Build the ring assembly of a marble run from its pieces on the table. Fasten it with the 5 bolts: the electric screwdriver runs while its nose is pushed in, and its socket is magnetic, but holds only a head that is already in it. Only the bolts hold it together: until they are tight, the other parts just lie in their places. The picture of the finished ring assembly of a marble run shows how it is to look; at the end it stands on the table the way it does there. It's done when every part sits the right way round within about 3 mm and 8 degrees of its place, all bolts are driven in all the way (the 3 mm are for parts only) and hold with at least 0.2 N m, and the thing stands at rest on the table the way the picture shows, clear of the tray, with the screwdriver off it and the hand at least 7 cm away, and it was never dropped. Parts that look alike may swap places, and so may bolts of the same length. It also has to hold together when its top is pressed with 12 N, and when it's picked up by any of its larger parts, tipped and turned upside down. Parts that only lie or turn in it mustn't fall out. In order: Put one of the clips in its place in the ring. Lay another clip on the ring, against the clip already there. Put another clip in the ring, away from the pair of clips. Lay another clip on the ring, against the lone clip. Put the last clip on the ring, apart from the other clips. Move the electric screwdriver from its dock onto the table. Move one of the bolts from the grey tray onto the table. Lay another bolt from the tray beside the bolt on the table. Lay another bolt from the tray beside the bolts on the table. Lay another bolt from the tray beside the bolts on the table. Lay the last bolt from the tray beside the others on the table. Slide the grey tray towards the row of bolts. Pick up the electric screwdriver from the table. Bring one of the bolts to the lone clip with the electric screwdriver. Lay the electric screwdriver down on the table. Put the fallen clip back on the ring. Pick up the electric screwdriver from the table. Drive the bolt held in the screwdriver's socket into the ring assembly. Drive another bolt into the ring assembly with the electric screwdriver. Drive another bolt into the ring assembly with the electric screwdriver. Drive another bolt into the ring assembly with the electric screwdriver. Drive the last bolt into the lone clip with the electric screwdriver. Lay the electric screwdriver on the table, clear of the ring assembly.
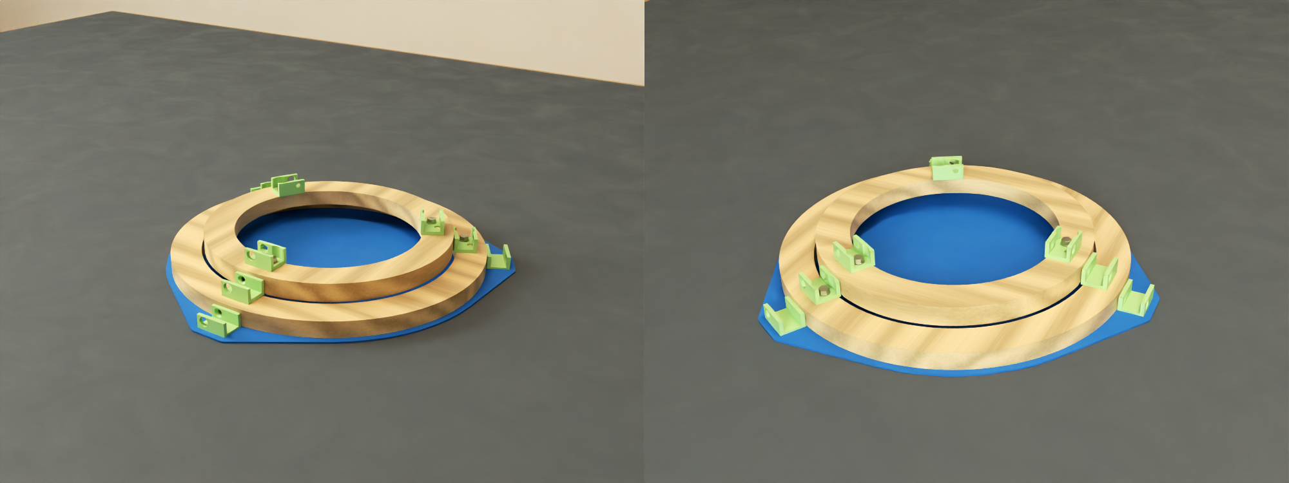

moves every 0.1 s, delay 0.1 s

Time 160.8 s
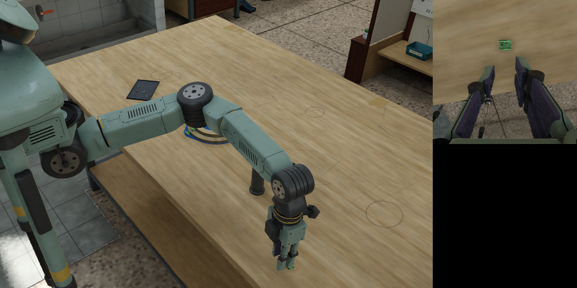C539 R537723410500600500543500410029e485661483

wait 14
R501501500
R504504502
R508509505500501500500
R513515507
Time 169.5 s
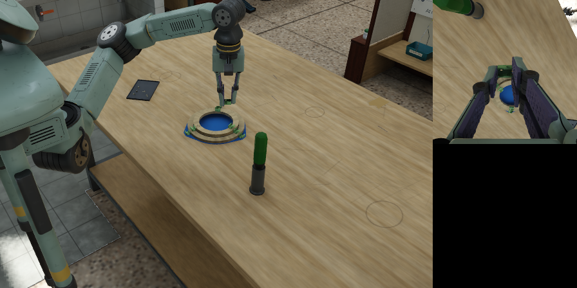C539 R503670512500600500401500513019e421642537

R479502552500532500500e469499507
R479503551500532501500
R479504550501532501500e476502504
R480507547501530500500e477502503
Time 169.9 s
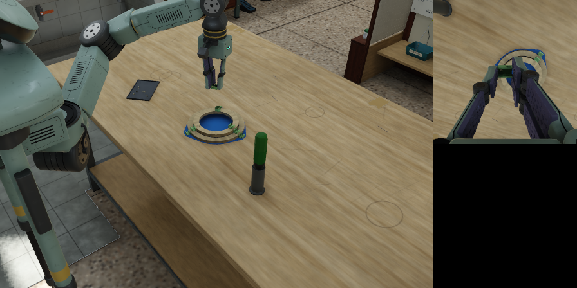C539 R494670533500600499417501555019e410644540

R482515542501526500500
R486526533501521500500e483514507
R491538524500515500500e482511505
R493545517500511500500
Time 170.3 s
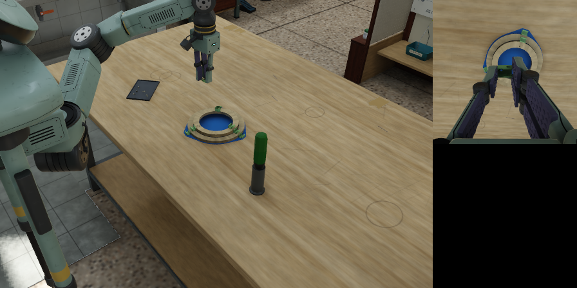C539 R488678549500600500440500580019e402647542

R494549512500508500500
R495552511500507500500
R495553512500507500500
R496553512500507499500
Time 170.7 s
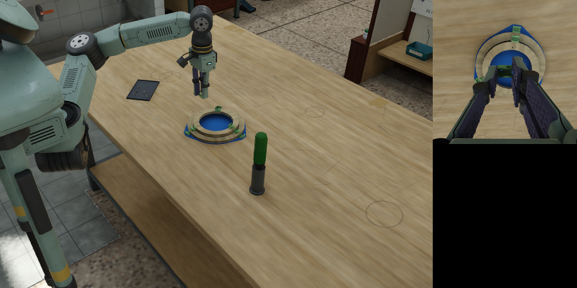C539 R485699554499600499450500587019e397658545

R496550511500506499500
R496541508501505500500
R497530505501504500500
R499518503
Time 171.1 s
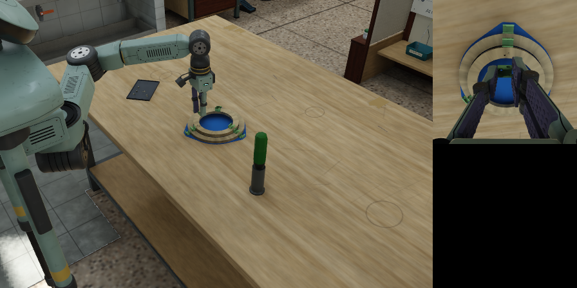C539 R484718558500600500457500591019e395667547

R500508502500501500500
hold
hold
hold
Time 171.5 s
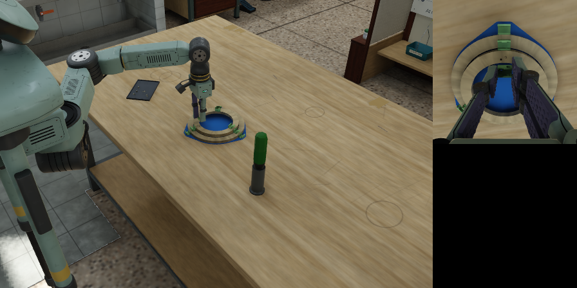C539 R484721559500600500459500591019e395669547

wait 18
R499500500
R498502499
R497504499
R496506498
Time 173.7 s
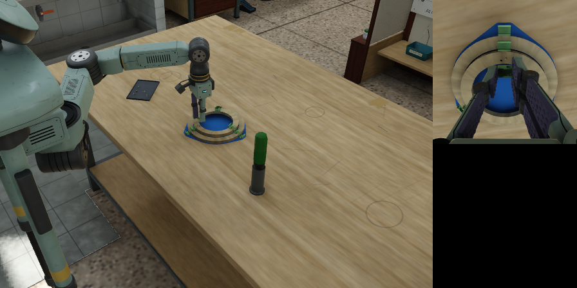C539 R483722559500600500459500591019e394669547

R496507498
R497508498
R499508499
R500506500
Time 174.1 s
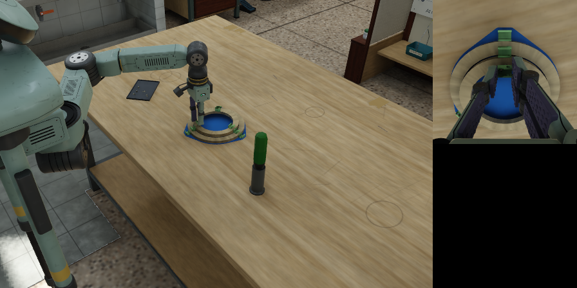C539 R482725558500600500459500591019e392670547

R500503500
hold
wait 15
R500501500
R500502500
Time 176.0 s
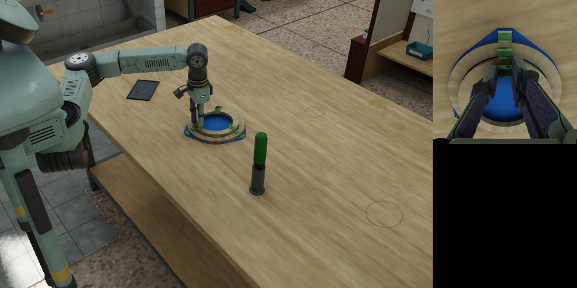C539 R482726558500600500459500591019e392671547

R500503499
hold
R500501499
hold
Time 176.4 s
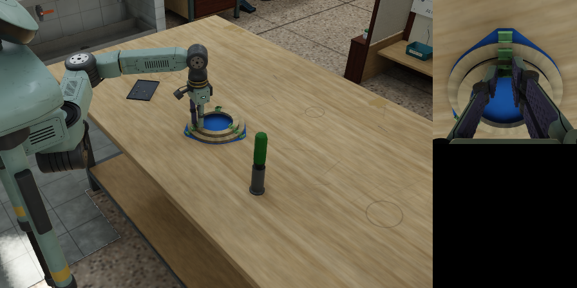C539 R482726558500600500459500591019e392671547

hold
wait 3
R500501499500500500506
hold
R500501500499500500509
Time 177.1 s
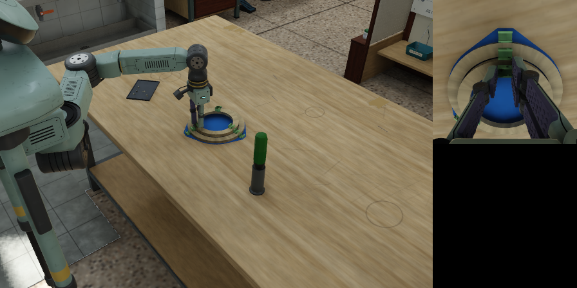C539 R482726558500600500459500591019e392671547

R500502500
hold
hold
R500502500500500500514
